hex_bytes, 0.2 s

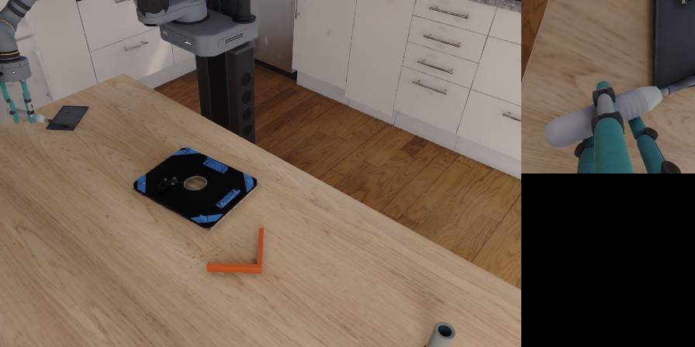R -801 851 1326, 1 98 -20, 88 8 46, 45. Base. Camera 1651, 0 64 77, 100 0 0

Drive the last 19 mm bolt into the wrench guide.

7F6815811800800800C36800800800
